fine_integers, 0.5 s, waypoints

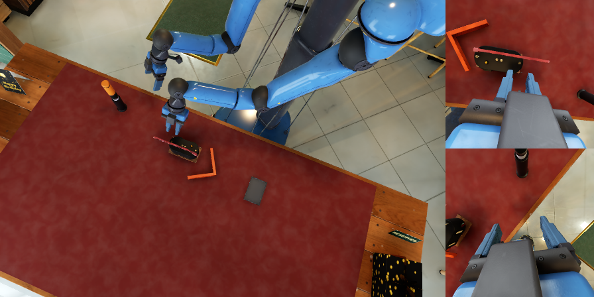R 506 -314 178, 36 -8 -93, -20 -98 0, 84. L 565 -77 151, 34 16 -93, 51 -86 4, 30. Base. Camera 704 327 1154, -24 -20 -95, -78 62 7
50573,-31356,17828,30302,-3096,5796,8407,56464,-7666,15133,-29130,-8125,-5816,3000,0,0,0

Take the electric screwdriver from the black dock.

50557,-31221,17767,30300,-3094,5797,8407,57570,-8518,15538,-29680,-6289,-7242,4607,1,16,2
